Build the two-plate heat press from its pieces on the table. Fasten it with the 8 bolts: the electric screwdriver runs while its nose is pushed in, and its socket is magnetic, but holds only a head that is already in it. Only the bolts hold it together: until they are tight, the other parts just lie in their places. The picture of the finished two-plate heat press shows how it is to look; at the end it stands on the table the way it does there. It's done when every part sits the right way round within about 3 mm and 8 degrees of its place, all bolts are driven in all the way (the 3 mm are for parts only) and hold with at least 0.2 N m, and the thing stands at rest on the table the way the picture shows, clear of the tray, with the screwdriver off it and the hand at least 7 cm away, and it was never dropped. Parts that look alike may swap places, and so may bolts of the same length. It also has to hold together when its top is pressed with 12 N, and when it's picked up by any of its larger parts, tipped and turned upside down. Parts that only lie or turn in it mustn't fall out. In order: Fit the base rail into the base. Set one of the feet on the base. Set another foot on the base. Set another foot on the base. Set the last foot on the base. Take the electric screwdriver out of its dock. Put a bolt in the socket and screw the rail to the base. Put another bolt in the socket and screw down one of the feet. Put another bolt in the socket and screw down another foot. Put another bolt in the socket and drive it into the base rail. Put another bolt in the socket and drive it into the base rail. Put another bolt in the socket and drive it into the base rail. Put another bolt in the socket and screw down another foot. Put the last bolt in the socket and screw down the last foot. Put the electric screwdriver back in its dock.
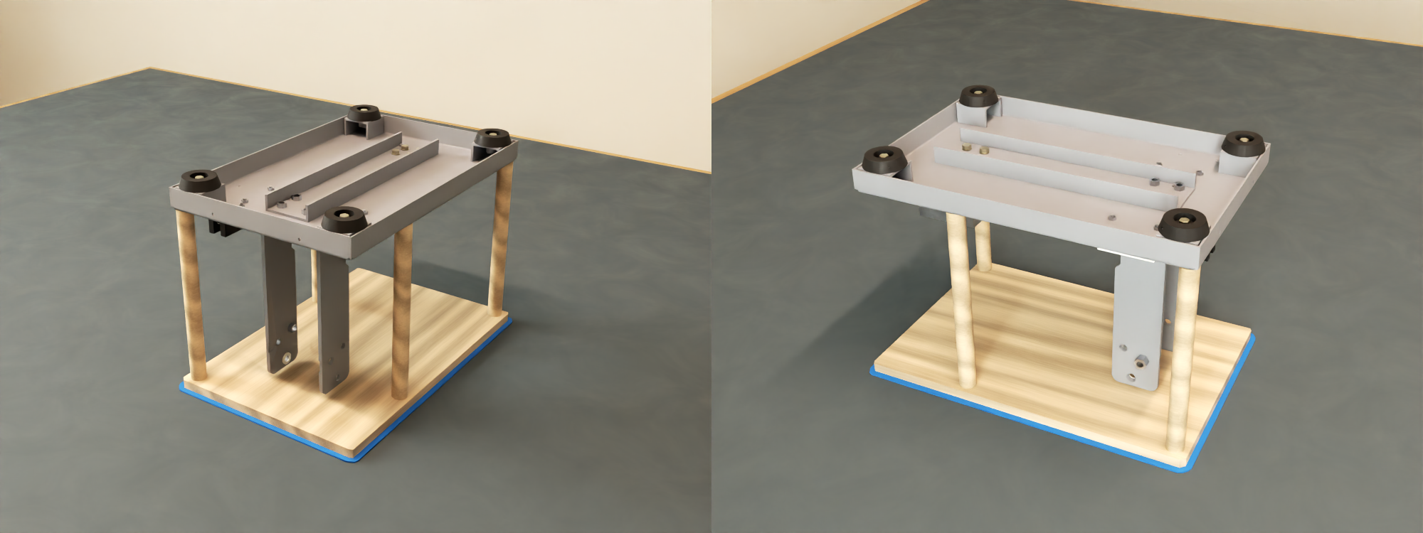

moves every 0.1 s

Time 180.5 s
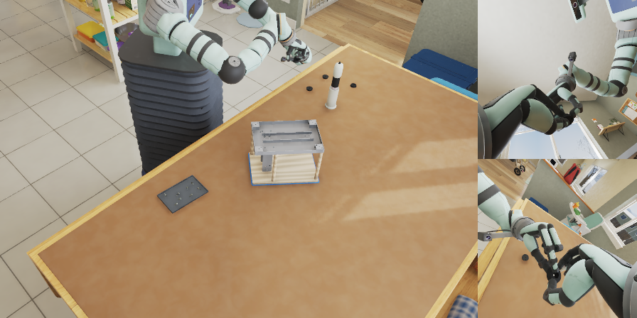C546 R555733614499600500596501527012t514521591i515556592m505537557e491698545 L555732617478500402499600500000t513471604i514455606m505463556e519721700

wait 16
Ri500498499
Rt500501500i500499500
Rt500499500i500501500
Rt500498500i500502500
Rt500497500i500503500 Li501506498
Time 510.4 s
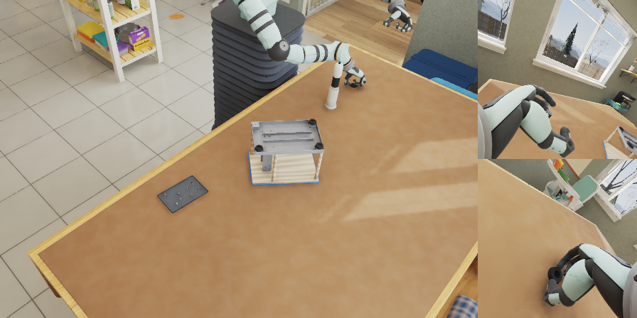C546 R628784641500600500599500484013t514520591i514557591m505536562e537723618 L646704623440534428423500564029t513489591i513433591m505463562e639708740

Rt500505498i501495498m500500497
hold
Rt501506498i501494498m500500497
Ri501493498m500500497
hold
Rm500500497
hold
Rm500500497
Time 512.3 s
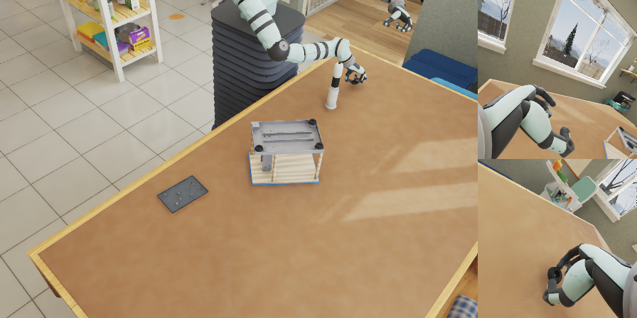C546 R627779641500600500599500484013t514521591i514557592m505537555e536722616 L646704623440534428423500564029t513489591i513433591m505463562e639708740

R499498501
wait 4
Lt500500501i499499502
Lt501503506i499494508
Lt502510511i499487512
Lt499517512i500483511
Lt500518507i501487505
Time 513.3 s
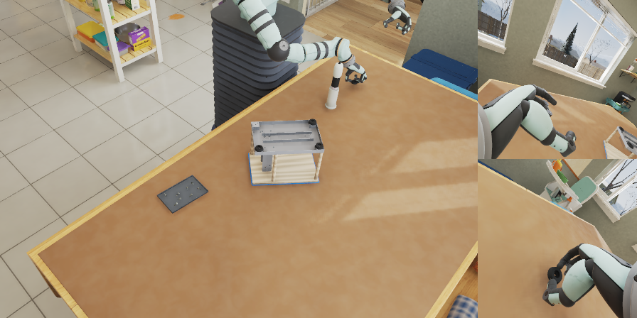C546 R627779641500600500599500484013t514521591i514557592m505537557e536722616 L646704623440534428423500564044t514498601i512419603m505463562e639708740

Lt501512502
Lt500506499i501498499
hold
hold
hold
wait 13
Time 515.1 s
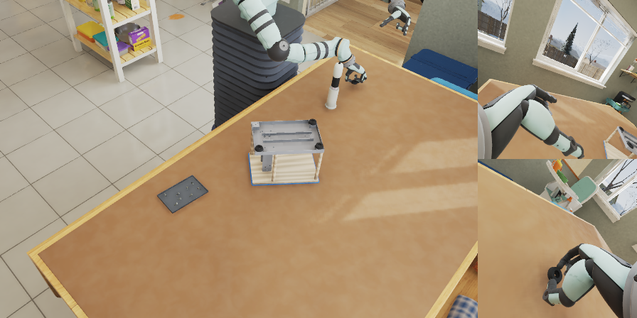C546 R627779641500600500599500484013t514521591i514557592m505537557e536722616 L646704623440534428423500564059t513511603i513414605m505463562e639708740

hold
hold
hold
hold
hold
hold
hold
hold
hold
hold
Li500497499
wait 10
R499496500 L499500502499499497500t500497501i500502500
R499491500 L500503504496498493500
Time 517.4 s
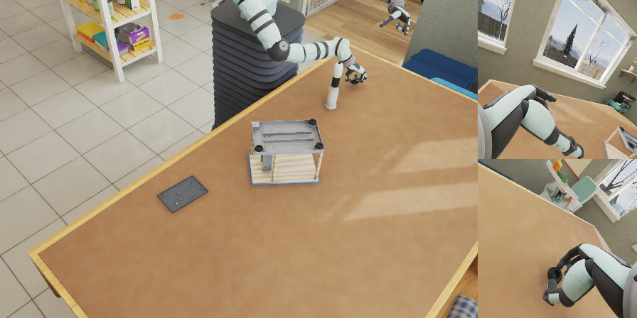C546 R627778641500600500599500484013t514521591i514557592m505537557e536722616 L647704623441534427423502563059t513510603i513413604m505463562e639709740

R499486500 L500507507494498489500t500492501i500505501
R499483500 L500509509493497486500t500494502i500503501
R499482501 L500510510492497485500t500486503i500509502m500500499
R499482501e504492493 L501510510491497485500t500475501i500520501m500500497
R499482500 L501511509491497485500t501476500i501521501
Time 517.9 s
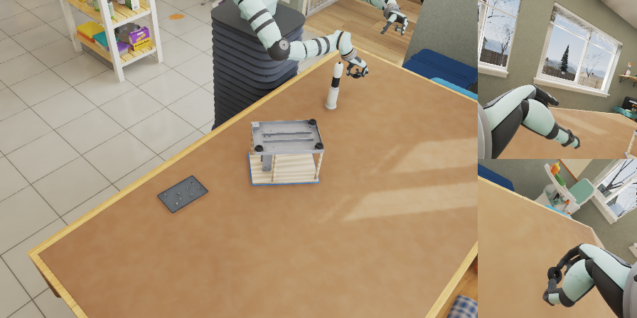C546 R627770641500600500599500484013t514521591i514557592m505537557e537720613 L648710628454537419423530557038t513496607i513426608m505463561e634717746

R499483500 L501512509491496485500t501472497i501526498m500500497
R498483500 L501511509491496484500t501482496i501517496m500500497
R498482500 L500510509492497484500t499507499i499494498m500500503
R499481500 L500511509492497485500t499507500i499493499m500501503
R499482500 L501512509491497485500t499509501i499491500
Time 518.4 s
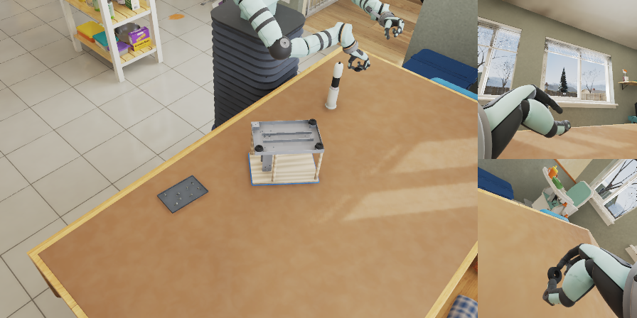C546 R627761641500600500599500484013t514521591i514556592m505537557e538717611 L650717632471535411433559545013t513479605i513442606m505464561e631721753

R499482500 L501512509491497485500i500499500m500500502
R499482500 L501511510491496485500m500499501
R499482500 L500511509492496485500
R499482500 L500511509492497484500i499501500
R499482500 L501511509491497484500
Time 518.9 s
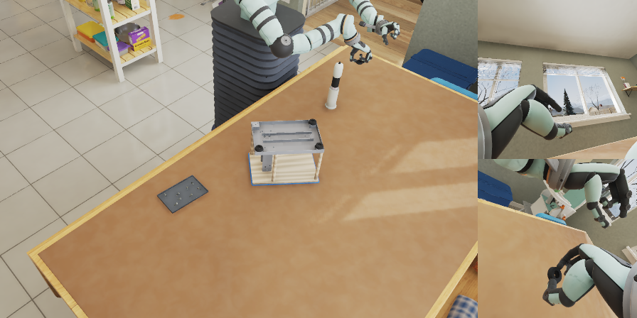C546 R627752641500600500599500484013t514521591i514556592m505537557e539713609 L652724637486526404452583530016t513481605i513441606m505463562e630722756

R499483500 L501512509491497485500
R499482500 L501512509492497485500
R499482500 L501512509492496484500
R499482500501500501500 L501511508491496484500
R499482500 L501511508491497485500
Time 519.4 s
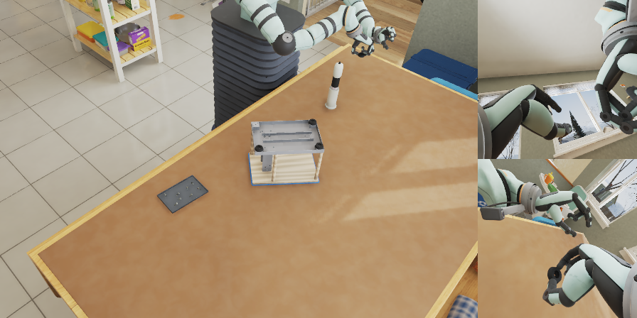C546 R627744641500600500599500484013t514521591i514556591m505537557e541709607 L653730642498514401475596514016t513481605i512441605m505463562e627726753

R499482500500500500500 L499512504492497485500
R498482500 L497511497492497486500
R498482500 L493508486494497489500
R499484500 L488504476497498494500
R499489500 L487500474
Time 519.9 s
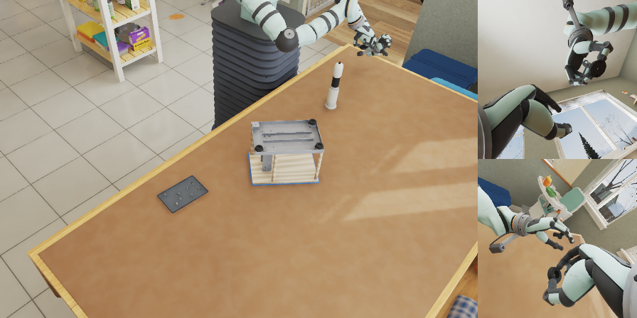C546 R627735641499600501599501484013t514521591i514556591m505537557e542705606 L652736639505500400499600500016t513481605i512441605m505463562e623729740

L490498480
L494498488
hold
Rt500501500
L499498501
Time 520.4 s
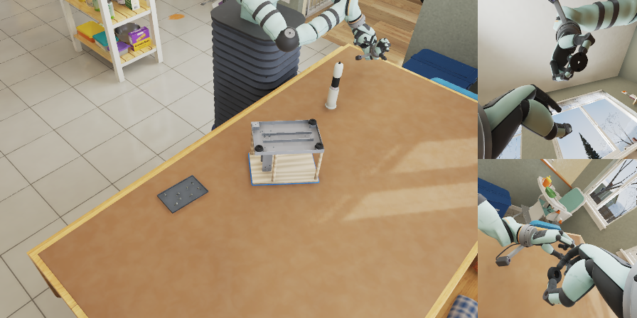C546 R627733641499600501599501484013t514521591i514556591m505537557e543705606 L649736632505500400500600500016t513481605i512441605m505463562e621729735

hold
Rt500502499i500497499
hold
hold
hold
hold
hold
hold
hold
hold
hold
hold
hold
hold
hold
hold
hold
hold
hold
hold
hold
hold
hold
hold
hold
hold
hold
hold
hold
hold
hold
hold
hold
hold
hold
hold
hold
hold
hold
hold
hold
hold
hold
hold
hold
hold
hold
hold
hold
hold
hold
hold
hold
hold
hold
hold
hold
hold
hold
hold
hold
hold
hold
hold
hold
hold
Rt500503499
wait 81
L498498502500501499500
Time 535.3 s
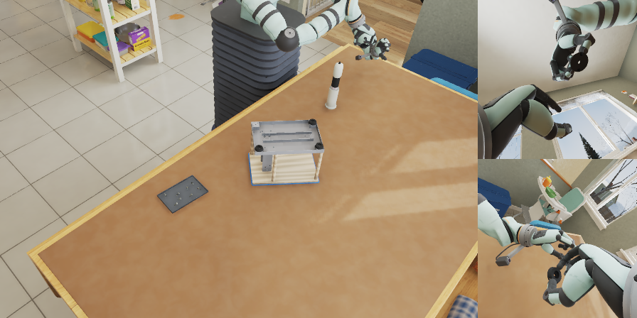C546 R627733641499600501599501484013t514521591i514556591m505537557e543705606 L649736632505500400500600500016t513481605i512441605m505463562e621729735

L498497507500502499500
L497495515500504500500
L493493524500507500500
L488493530500509500500
L480494527499508500500
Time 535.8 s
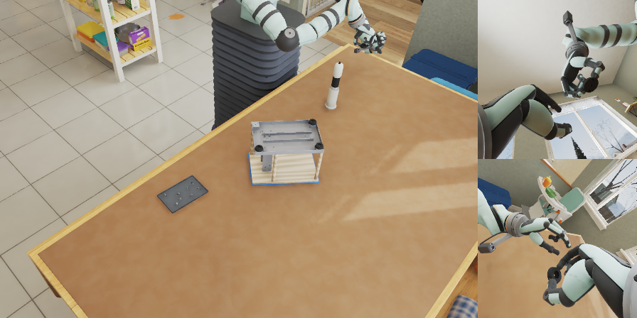C546 R627733641499600501599501484013t514521591i514556591m505537557e543705606 L645734643494501400500600501016t513481605i512441605m505463562e624728746

L473495522499507500500
R498498500 L469496518499506500500
L469496515499506500500e499500518
L473496508500505499500
L480497501500503499500
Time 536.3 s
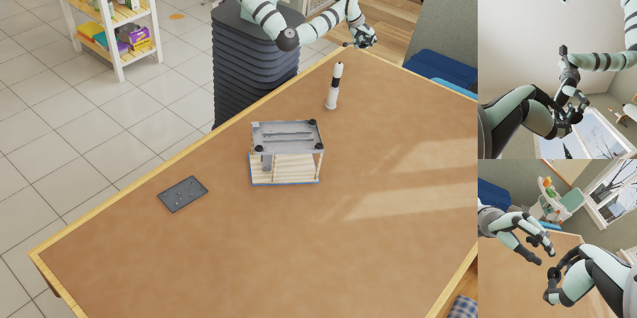C546 R627733641499600501599501484013t514521591i514556591m505537557e543705606 L631733650485500401500600500016t513481605i512441605m505463562e623729758

L488497492499502500500
L493497487
L495498487
L497498490
L498498495
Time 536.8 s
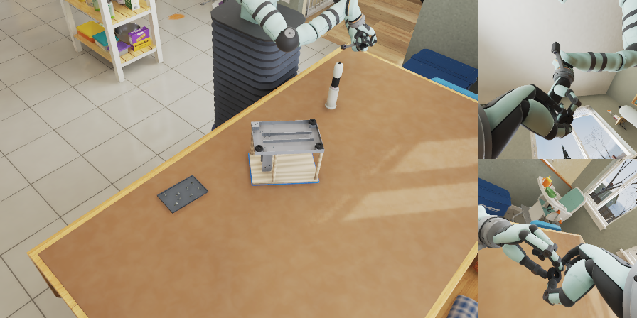C546 R627733641499600501599501484013t514521591i514556591m505537557e543705606 L627732644484499401500600499016t513481605i512441605m505463562e622730753

hold
hold
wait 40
Rt500503498
Lt500498500i500502500
Lt500494500i500506500
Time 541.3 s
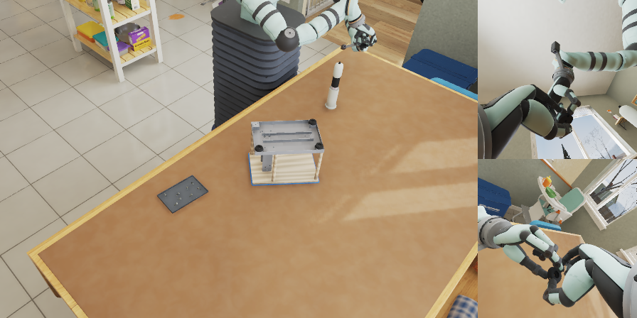C546 R627733641499600501599501484013t514521591i514556592m505537557e543705606 L627732644484500401500600499015t513481605i512442605m505463562e622730753

hold
Lt500494500i501506500
Rt500502499 Lt500495500i501506500
Lt500495500i501506500
Lt500495500i501506500
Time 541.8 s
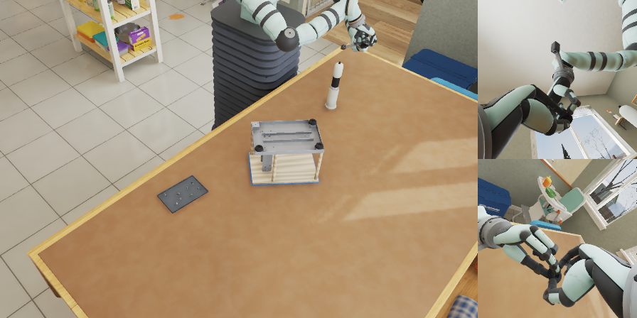C546 R627733641499600501599501484012t514522591i514556592m505537557e543705606 L627732644484500401500600499003t513472605i513450606m505463562e622730753

Lt500495500i501506500
Lt500494499i501506499
Lt500498499i500504499
Lt500494498i501507497m500500498
Lm500500497
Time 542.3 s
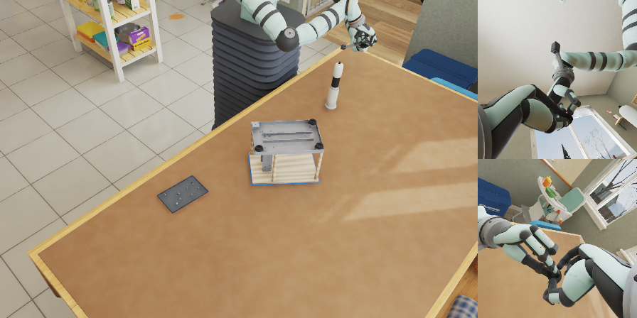C546 R627733641499600501599501484012t514522591i514556592m505537557e543705606 L627732644484500401500600499000t513470605i514454606m505463562e622730753

Lt500492498i501507498
Lm500500497
Lm500500497
Lt501494498
Lm500500498
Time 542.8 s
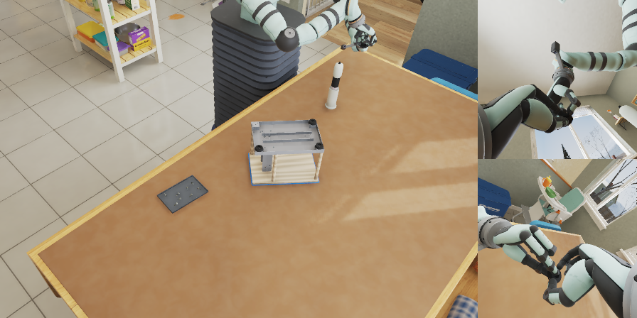C546 R627733641499600501599501484012t514522591i514556592m505537557e543705606 L627732644484500401500600499000t513469605i514454606m505463557e622730753

hold
Lm500500499
hold
hold
hold
hold
hold
hold
hold
hold
hold
Lt500494498
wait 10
Rt500501499i500498499
Rt500501500i500499500
Rt500499500i500501500
Rt500498500i500502500
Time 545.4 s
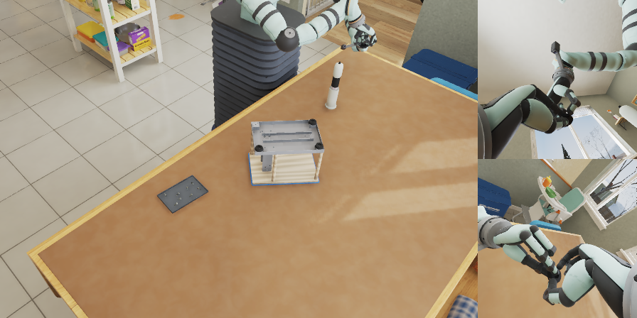C546 R627733641499600501599501484012t514522591i514556592m505537557e543705606 L627732644484500401500600499000t513469605i514454606m505463556e622730753

Rt500497500i500503500 Li501507497
Rt500496500i500503500
Rt499495500i499506500m500500502
Rm500499504
Lt501493498
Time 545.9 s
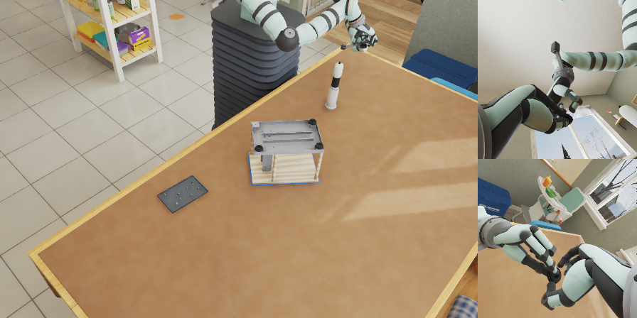C546 R627733641499600501599501484021t514516591i514563592m505537558e543705606 L627732644484500401500600499000t512470605i514455605m505463556e622730753

Rm500500504
hold
Rm500500502
R499499500
R499501500499500499500
R499502500
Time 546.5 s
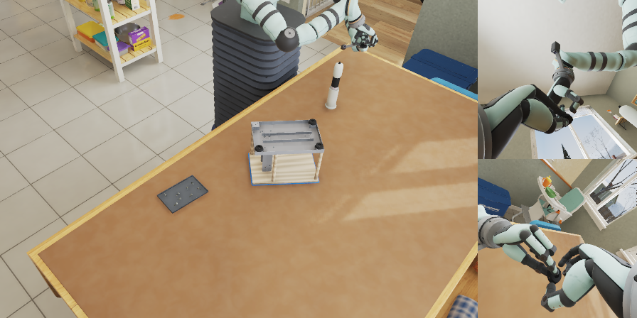C546 R627734641499600500599501484022t513515591i513564592m505536562e542705606 L627732644484500401500600499000t512470605i514455605m505463556e622730753

R499501500
hold
Lt502493498i501506498
hold
hold
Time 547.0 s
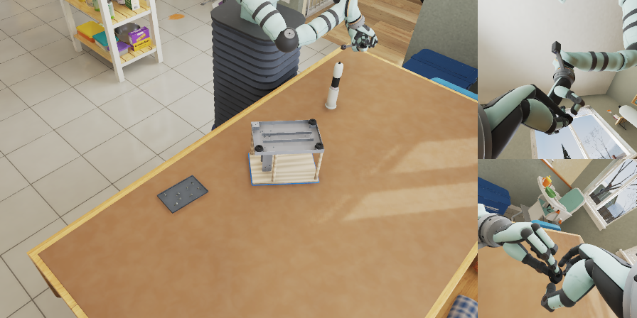C546 R628734641500600500599500484022t513515591i513564592m505536562e542705606 L627732644484500401500600499000t513470605i514455605m505463556e622730753

hold
Lt501493498
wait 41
Lt500493498
hold
hold
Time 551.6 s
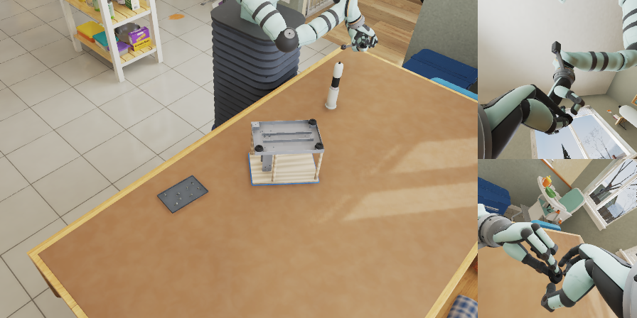C546 R628734641500600500599500484022t513515591i513564592m505536562e542705606 L627732644484500401500600499000t513469605i514455605m505463556e622730753

Lt501493498
hold
R499498500501500499500
R499499500505500497500
R499500500507500497500
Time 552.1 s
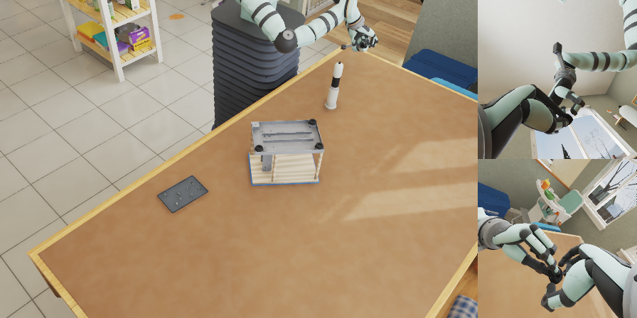C546 R628735641502600504599498484022t513515591i513564592m505536562e541706605 L627732645484499401500600499000t512469605i514455606m505463556e622730753

R499500500505500498500
hold
hold
Rt501504500i501496500 Lt502493498
Rt501505500i501495500
Ri501495500
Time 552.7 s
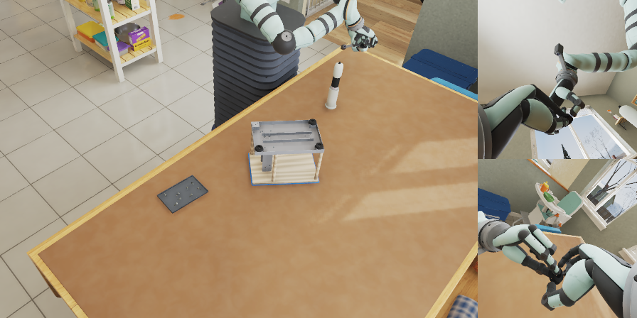C546 R628735641503600507599498484020t514516591i514562592m505536562e540707605 L627732644484500401500600499000t513469605i514455606m505463556e622730753

Ri500495500
Rt499497500i500495500
Ri500495500
Rt500499499i500499499
Rt500502499i500498498m500500498
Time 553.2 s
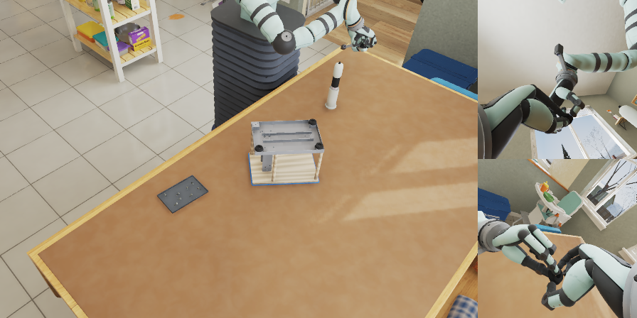C546 R628735641503600507599498484017t513517591i514556592m505536562e540707605 L627732644484500401500600499000t513469605i514455606m505463556e622730753

Ri500499499m500500497 Lt500493498
Rt500503500i500498499
Rm500500497
Ri500497499 Lt501493498
hold
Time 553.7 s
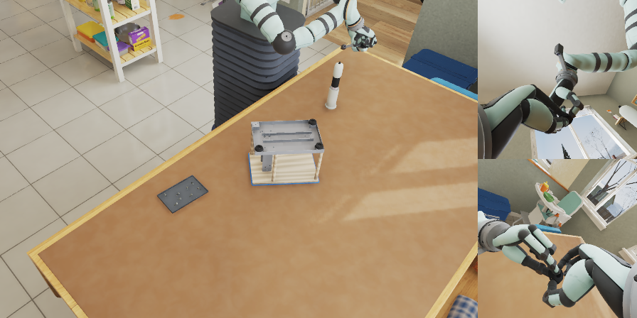C546 R628735641503600507599498484014t513520591i514556591m505536558e540707605 L627732644484500401500600500000t513469605i514454606m505463556e622730753

Rm500500499
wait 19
Ri500498500
hold
hold
hold
hold
hold
hold
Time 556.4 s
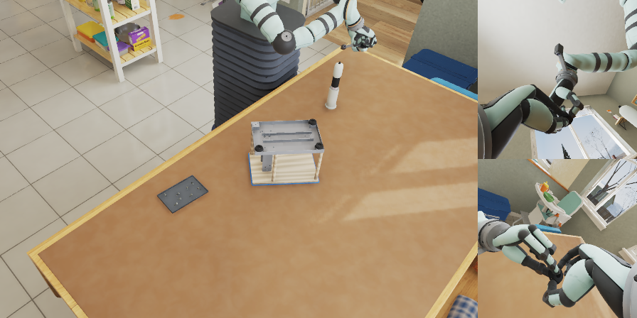C546 R628735641503600507599498484014t513520591i514556592m505537558e540707605 L627732644484500401500600500000t513469605i514455606m505463556e622730753

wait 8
Lt501496499i501503499
Lt499500500i500501500
Lt500501500i500499500
Lt500502500i500498500
Lt500502500
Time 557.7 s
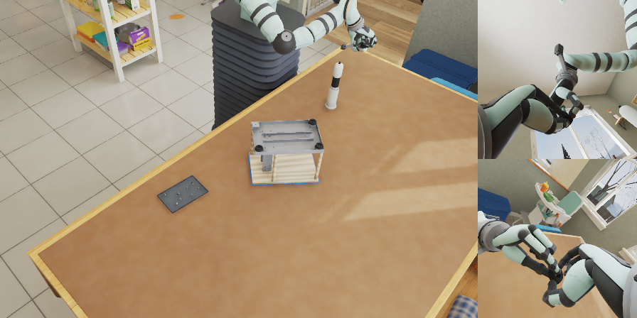C546 R628735641503600507599498484014t513520591i514556592m505537558e540707605 L627732644484500401500600499000t513471605i514453606m505463556e622730753

Lt500503500i499497500
Rt501501499 Lt500508500i499491500m500500502
Lt500509500i499489500m500499503
Lt500506500m500499503
Lm500499503
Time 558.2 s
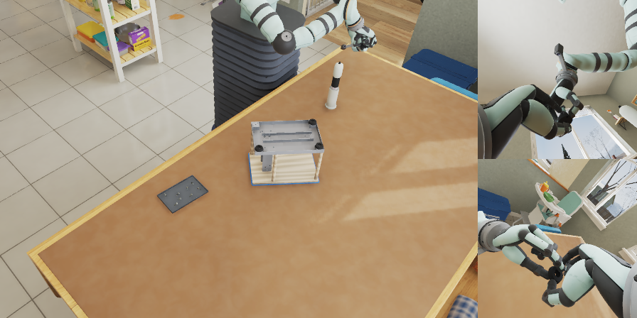C546 R628735641503600507599498484014t514520590i514556592m505537558e540707605 L627732644484500401500600499015t512480605i513442606m506462559e622730753

Rt499501500
hold
Lm500500501
Ri501497499
Rt500501499 Lm500501501
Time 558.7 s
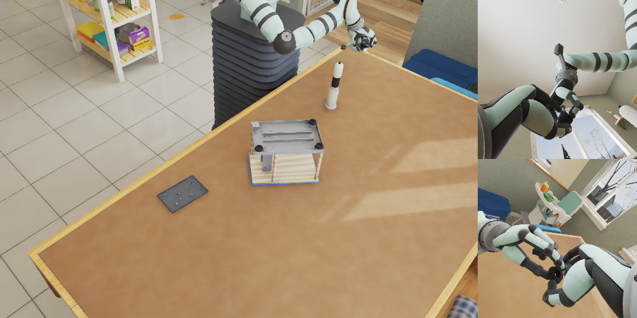C546 R628735641503600507599498484014t514520591i514556592m505537558e540707605 L627732644484500401500600499016t512480605i513441606m506462561e622730753

hold
Ri500497499 L499499503
L500499507m500501501
L502499512
L503500515501499500500
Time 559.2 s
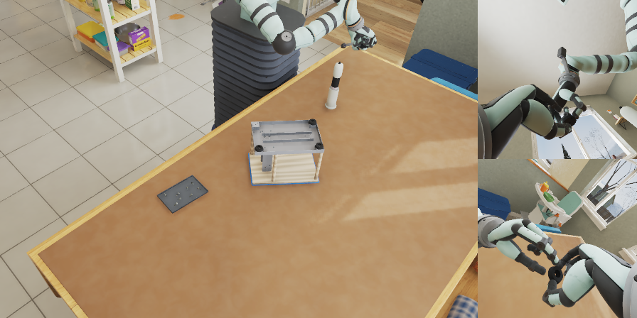C546 R628735641503600507599498484013t514520590i514556592m505537558e540707605 L628732648484500401500600500015t512480605i513441606m506464562e623730756

L508500514501497500500
L516500510500494500500
L523500504499491500500
L528501500500488500500
L528502494500486500500
